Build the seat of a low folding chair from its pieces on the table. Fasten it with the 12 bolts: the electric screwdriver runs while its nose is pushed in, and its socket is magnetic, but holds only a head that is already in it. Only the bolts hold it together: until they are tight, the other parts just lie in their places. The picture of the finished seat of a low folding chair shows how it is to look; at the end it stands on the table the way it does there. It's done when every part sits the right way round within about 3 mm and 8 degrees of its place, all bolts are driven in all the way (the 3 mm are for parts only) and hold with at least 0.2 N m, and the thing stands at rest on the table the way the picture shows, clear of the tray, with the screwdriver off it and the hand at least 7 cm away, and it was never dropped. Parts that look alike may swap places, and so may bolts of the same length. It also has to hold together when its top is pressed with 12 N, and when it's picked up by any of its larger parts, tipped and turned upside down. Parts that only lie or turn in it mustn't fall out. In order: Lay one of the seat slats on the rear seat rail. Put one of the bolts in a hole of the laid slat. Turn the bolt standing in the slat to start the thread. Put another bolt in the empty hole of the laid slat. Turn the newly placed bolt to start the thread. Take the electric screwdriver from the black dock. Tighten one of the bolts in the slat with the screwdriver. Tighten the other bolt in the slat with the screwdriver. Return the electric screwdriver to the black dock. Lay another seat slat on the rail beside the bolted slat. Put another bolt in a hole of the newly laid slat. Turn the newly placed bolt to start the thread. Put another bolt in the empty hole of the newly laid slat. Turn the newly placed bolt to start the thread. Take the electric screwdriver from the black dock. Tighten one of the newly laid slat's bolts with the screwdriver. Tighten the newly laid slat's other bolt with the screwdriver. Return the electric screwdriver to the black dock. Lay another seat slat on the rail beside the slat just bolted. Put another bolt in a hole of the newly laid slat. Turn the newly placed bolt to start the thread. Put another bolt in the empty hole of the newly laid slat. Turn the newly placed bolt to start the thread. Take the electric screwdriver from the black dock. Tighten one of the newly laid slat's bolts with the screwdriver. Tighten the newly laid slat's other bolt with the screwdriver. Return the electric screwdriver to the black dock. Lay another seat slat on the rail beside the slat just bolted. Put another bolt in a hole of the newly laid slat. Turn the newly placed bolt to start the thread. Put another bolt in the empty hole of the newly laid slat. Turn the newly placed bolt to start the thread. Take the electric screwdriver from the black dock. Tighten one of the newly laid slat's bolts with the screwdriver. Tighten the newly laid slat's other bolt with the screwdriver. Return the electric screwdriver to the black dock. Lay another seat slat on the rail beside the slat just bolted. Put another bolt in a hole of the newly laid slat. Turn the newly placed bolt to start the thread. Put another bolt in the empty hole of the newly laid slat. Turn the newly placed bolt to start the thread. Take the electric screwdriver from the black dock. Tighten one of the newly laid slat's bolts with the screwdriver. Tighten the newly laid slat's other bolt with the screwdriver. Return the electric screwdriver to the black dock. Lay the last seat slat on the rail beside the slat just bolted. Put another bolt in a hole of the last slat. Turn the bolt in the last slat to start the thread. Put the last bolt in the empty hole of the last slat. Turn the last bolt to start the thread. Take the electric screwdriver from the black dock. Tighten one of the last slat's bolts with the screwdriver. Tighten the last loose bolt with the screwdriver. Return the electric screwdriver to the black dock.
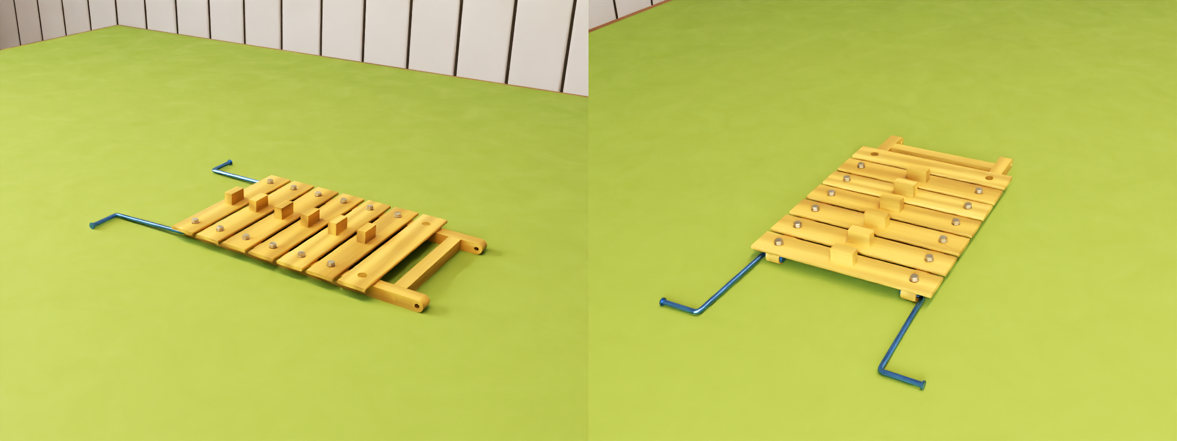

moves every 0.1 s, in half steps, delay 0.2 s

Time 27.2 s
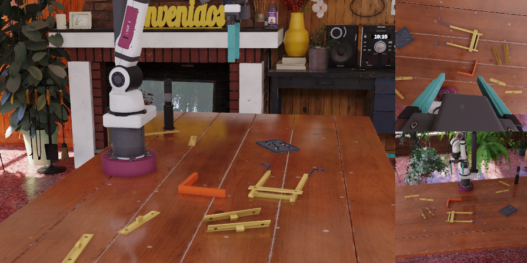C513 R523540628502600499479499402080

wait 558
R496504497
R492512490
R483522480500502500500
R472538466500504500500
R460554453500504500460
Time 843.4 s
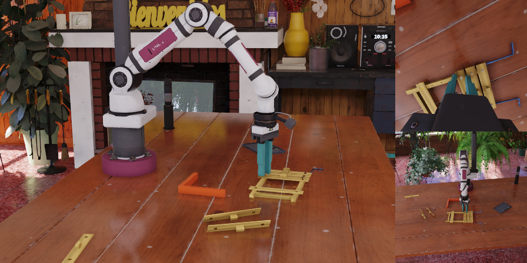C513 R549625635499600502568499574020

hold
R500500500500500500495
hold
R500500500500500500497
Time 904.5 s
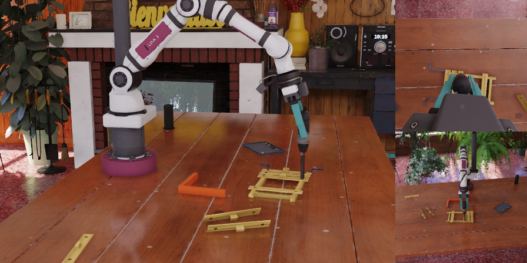C513 R574594626531594489469499405033

hold
hold
R500508500
hold
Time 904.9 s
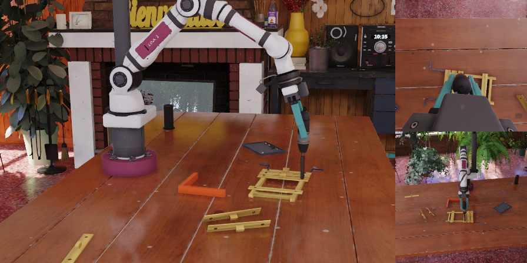C513 R574594626531594489469499405033

hold
hold
hold
R500508500
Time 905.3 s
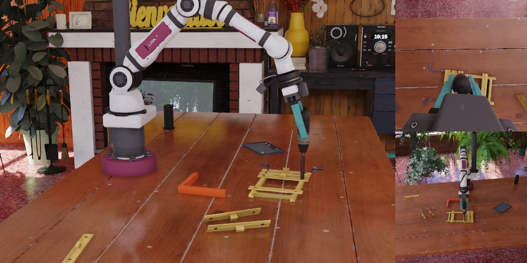C513 R574594626531594489469499405033

hold
hold
hold
R500508500
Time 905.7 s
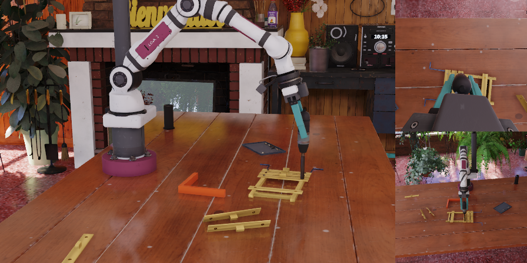C513 R574594626531594489469499405033

hold
R500510500
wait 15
R500508500
R500504500
R498502498
R498500498
R497498493504500499500
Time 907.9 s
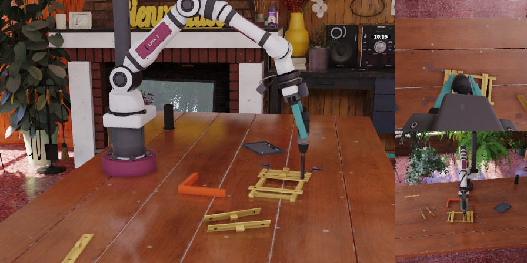C513 R574594626531594489469499405033

R493500486509500494500
R489502482514502491500
R486504479514502491500
R486504479514500493500
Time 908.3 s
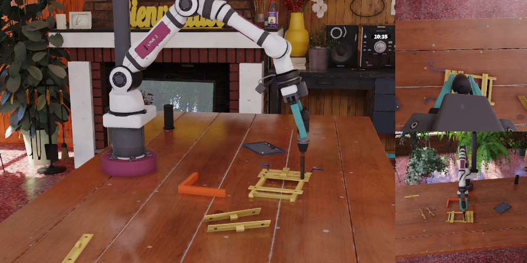C513 R573594625534594494469505405033

R484504478516500493500
R484504478516500493500
R484506478516500493500
R486508479516500491500
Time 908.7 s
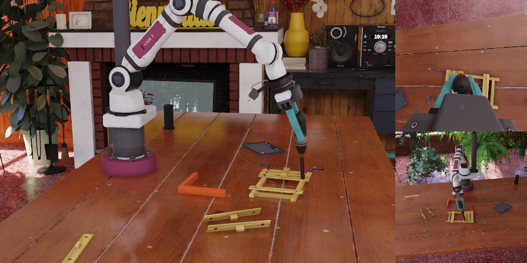C513 R570594620543590508470522407032

R486508479516502491500
R485510481514502493500
R489508484511500494500
R490504488507500497500
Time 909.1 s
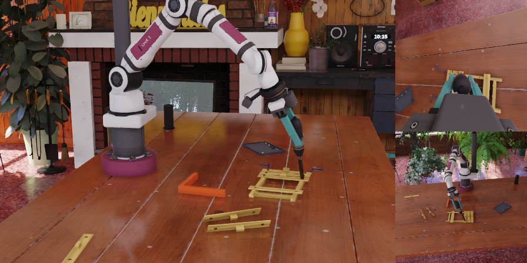C513 R568596616549585518472535411033

R493498493
R495492495
R495484493
R495480493
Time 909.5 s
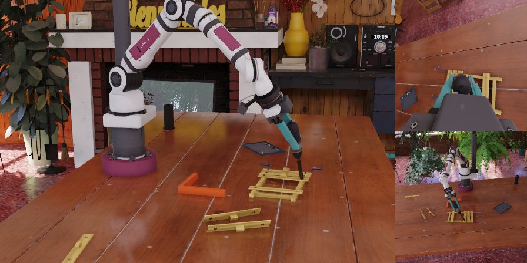C513 R566596614552582523473542413033

R497484493
R499488496
hold
hold
